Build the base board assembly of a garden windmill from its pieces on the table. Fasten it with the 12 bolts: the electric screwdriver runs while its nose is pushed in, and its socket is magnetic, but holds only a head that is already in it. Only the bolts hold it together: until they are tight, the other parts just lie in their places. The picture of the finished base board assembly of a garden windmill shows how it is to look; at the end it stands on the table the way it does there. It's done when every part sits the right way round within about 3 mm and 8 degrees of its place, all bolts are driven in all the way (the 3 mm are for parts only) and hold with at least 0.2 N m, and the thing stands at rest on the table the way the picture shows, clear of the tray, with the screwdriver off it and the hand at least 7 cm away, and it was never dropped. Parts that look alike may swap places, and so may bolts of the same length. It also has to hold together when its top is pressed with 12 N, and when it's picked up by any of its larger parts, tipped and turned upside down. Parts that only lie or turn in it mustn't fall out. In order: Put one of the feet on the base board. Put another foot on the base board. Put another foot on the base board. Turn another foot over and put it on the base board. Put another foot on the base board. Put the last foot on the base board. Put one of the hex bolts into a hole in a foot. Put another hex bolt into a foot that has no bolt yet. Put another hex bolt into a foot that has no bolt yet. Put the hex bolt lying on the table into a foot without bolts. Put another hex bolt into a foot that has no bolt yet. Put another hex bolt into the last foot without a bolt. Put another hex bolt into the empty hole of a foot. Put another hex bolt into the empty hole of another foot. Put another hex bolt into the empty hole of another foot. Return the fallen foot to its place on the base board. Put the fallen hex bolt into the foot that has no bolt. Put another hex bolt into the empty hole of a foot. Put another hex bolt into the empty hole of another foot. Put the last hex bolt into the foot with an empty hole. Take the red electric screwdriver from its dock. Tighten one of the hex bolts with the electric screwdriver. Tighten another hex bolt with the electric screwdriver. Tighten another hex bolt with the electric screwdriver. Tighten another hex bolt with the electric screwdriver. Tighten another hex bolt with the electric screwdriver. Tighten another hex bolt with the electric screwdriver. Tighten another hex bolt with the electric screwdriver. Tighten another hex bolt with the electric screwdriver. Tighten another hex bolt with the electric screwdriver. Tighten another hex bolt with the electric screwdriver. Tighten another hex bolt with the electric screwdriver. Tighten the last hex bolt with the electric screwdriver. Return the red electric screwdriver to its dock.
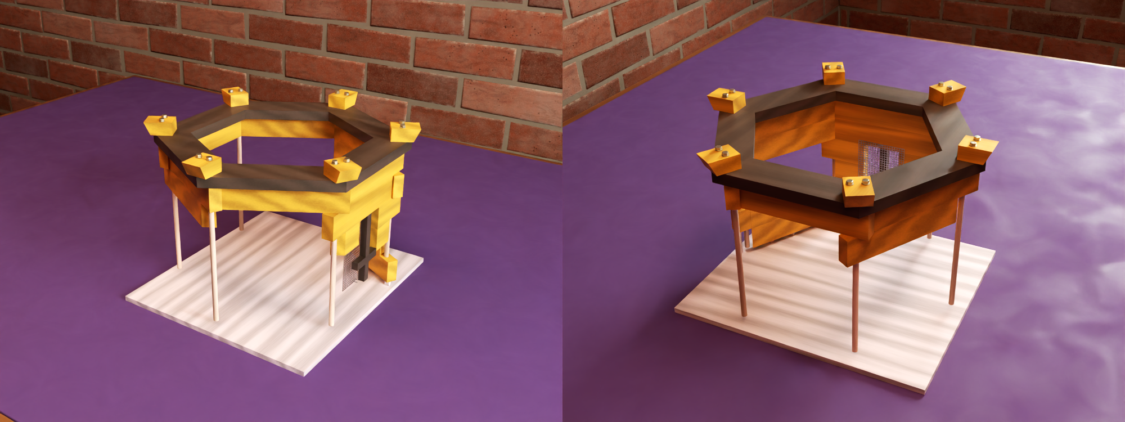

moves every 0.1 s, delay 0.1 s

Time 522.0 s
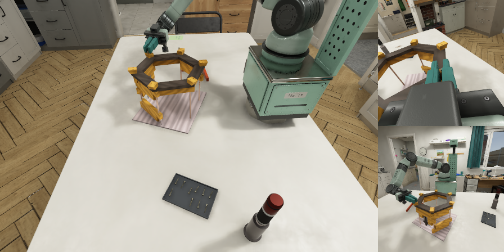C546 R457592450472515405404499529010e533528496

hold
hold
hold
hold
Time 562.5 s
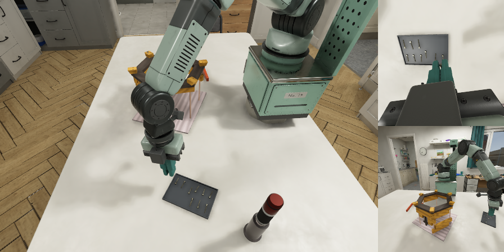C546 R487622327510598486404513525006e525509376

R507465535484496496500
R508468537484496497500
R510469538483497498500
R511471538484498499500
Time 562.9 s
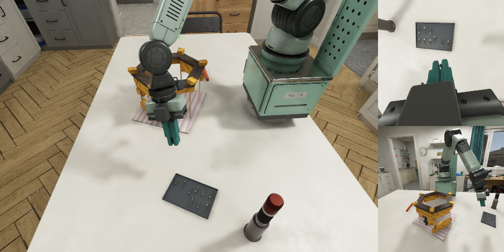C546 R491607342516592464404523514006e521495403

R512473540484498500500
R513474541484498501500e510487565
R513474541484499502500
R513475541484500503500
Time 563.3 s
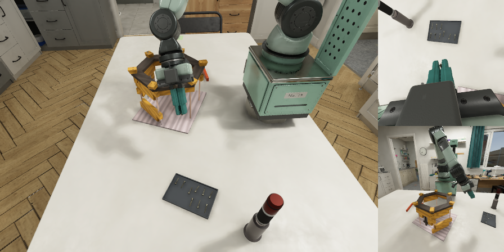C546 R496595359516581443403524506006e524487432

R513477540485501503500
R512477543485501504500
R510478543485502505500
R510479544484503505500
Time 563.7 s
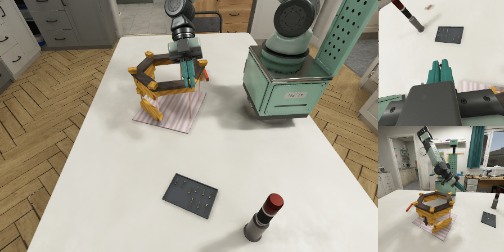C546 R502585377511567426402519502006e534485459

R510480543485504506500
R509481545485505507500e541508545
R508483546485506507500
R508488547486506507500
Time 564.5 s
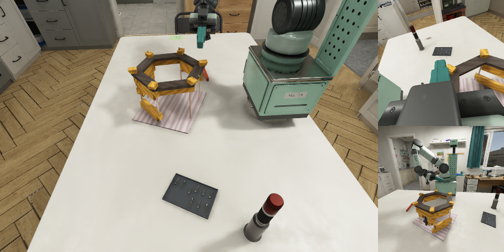C546 R510572418485529405401500515000e570497498

R498497488503497498500
hold
hold
R499500501
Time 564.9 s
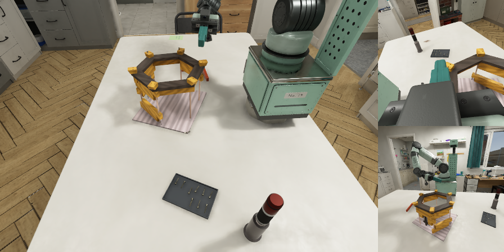C546 R511573420483527405401498517000e572499500

hold
hold
R500500499
hold
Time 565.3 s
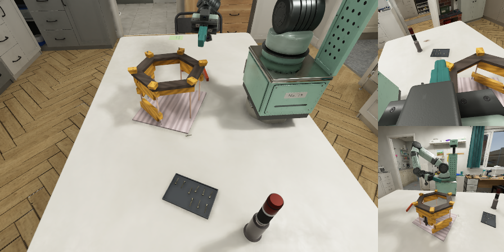C546 R511573420483527405401498517000e572499500

hold
hold
hold
hold
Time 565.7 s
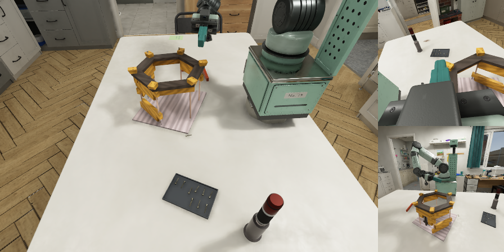C546 R511573420483527405401498517000e572498500

hold
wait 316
R500497500501499499500
R501494500502498499500
R500496492506497498500
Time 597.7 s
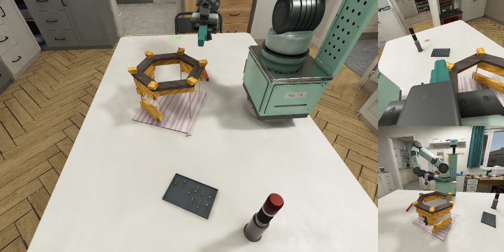C546 R511572420484528405401499516000e572498499

R498501481510495497500
R498507468513493496500
R499513457514493495520
R500516453514494495500
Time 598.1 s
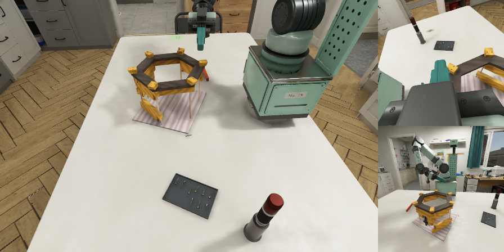C546 R510573409494544410400502508000e565490490

R499518454514495495500
R499520453514496495500
R500521453514497495500
R500520454514498496500
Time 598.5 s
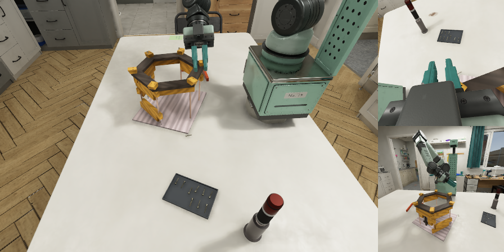C546 R510582388505561421401510501020e547485475

R500520454514498496500
R500522455514499496500
R499523455514500497500
R499524454514500498500
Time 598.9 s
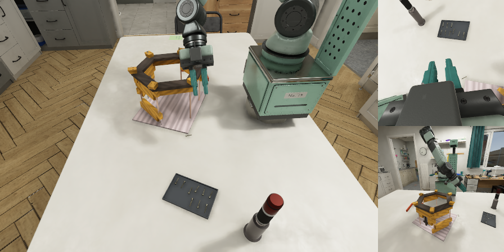C546 R509591368512576436401517502020e532483451

R498525455514500498500
R497526455515501498500
R496525457515502499500
R496525458514503500500
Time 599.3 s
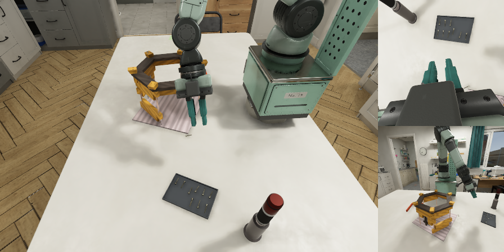C546 R508602348514587454402520507020e526485419

R497528457514503500500
R498530457515504501500
R499530459515504502500
R500532461515505503500e525534433
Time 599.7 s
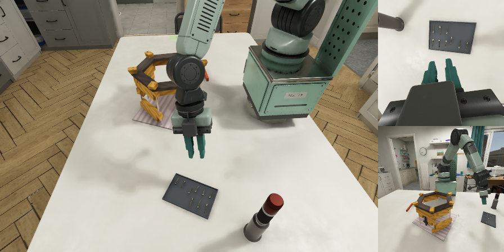C546 R506616327512596476403516517020e532497381

R501534465515506503500
R501533469514506504500
R501534473514506505500
R501531480511505505500
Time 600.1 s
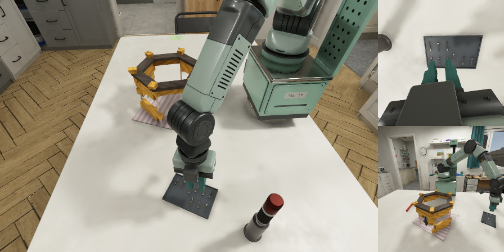C546 R506629315507600494404508527020e540510361

R502528486508503504500
R500521492504502503500
R500515496
R500509498
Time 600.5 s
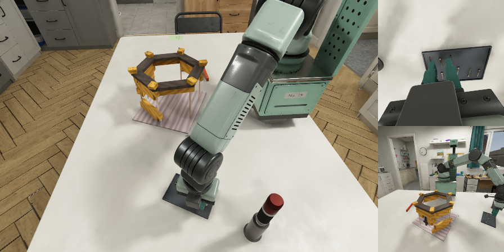C546 R506640309502600505405500532020e546525350

hold
hold
hold
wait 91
R501501501500500500491
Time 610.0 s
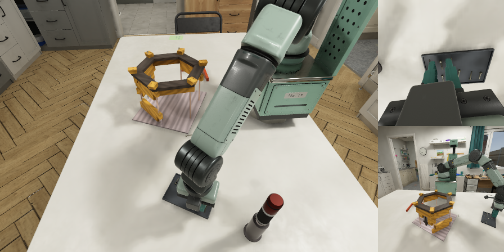C546 R506642309502600504405500532020e545527350

R501504501
R500507500
R500508500
R501507501
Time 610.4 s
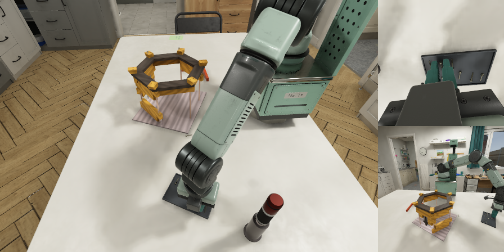C546 R506644309502600504405500532011e545528350

R501507500500499500500
R501506500
R500502500500500500500
hold
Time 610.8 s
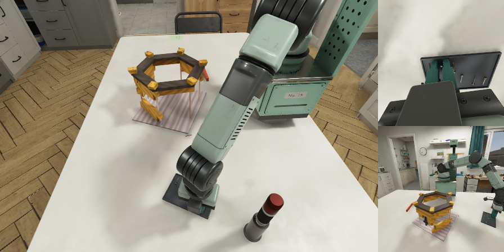C546 R507646309502600504405500531011e545530349

hold
R500500500500500500489
hold
hold
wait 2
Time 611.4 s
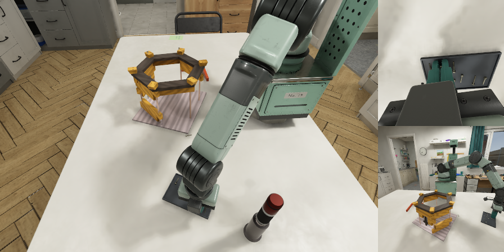C546 R507646309502600504405500531006e545530349

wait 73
R500496500
R500488500
R499477502499500499500
R499468505497499498500
R499461510492498496500
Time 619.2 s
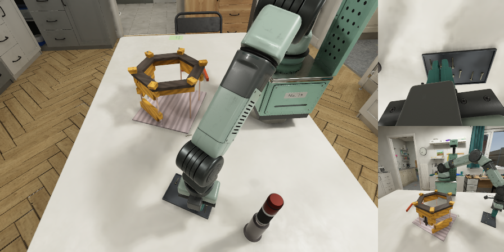C546 R507641310502600504405501531006e545526351

R499458517487498493500e482453536
R498459525485497492500
R499460530484497493500
R500462533483498494500
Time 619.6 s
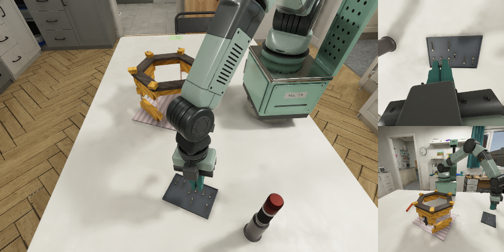C546 R506623317510599487404513526006e538506366

R500464536483498495500
R501467537483498496500
R502470538483499497500
R503471540484499498500
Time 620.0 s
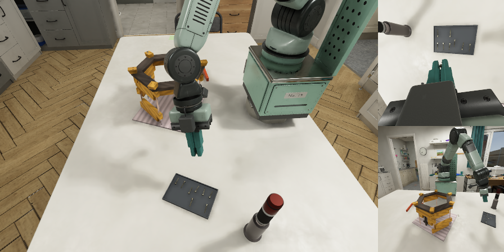C546 R506607332517591462405525518006e529490394

R503471542484499499500
R505472543484500500500e502488569
R506474542484501501500
R506476543484501502500
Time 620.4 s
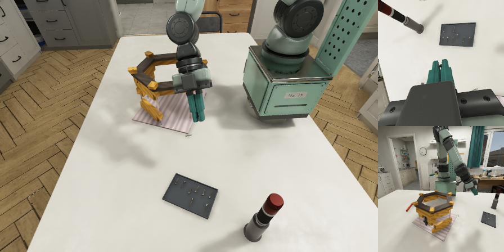C546 R508594351517579442405529511006e527483425

R505477545485501502500
R503477548484502503500e523497557
R503479546484503504500
R503480547485504505500
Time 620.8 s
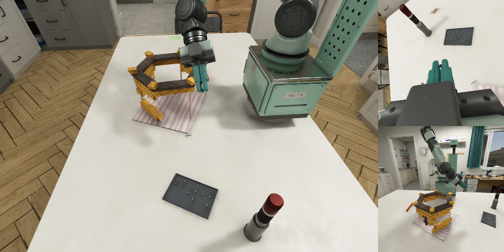C546 R511584371512564424404527507006e535481452

R502481547485504505500
R501483548485505506500
R501485550486506506500
R501487551487507507500
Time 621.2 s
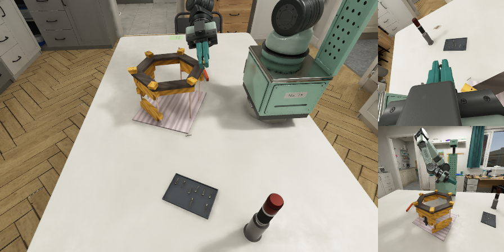C546 R512576391502546411402520508006e549482472

R499490551487508507500
R499497551488509507500
R501504550489509507500
R502514543491508506500
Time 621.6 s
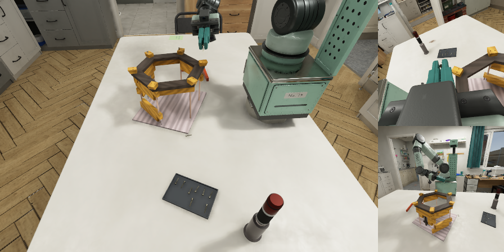C546 R512571414486527405402511518006e563488488

R503525535493508505500
R502530523495506504500
R502529512498503502500
R501525505
